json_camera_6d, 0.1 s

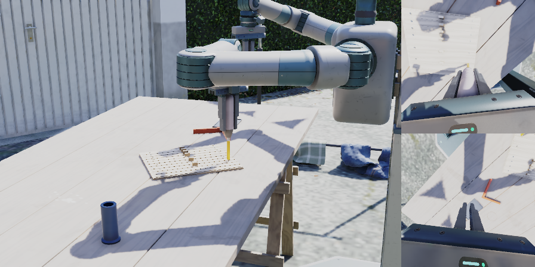R 193 -270 2074, 2 96 29, -94 11 -32, 10. L 95 -24 1728, 2 96 29, 86 -16 49, 35. Base. Camera 618, -2 -96 -29
{"right": {"position": [0.193, -0.270, 2.074], "rotation": [0.337, 0.272, -0.902, -0.941, 0.115, -0.317], "gripper": 0.010}, "left": {"position": [0.095, -0.024, 1.728], "rotation": [-0.511, -0.240, 0.825, 0.859, -0.162, 0.485], "gripper": 0.035}, "base": [0.000, 0.000, 0.000]}

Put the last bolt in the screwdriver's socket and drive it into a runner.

{"right": {"position": [0.194, -0.270, 2.074], "rotation": [0.337, 0.272, -0.902, -0.941, 0.116, -0.316], "gripper": 0.010}, "left": {"position": [0.094, -0.020, 1.729], "rotation": [-0.512, -0.243, 0.824, 0.859, -0.162, 0.485], "gripper": 0.000}, "base": [0.000, 0.000, 0.000]}
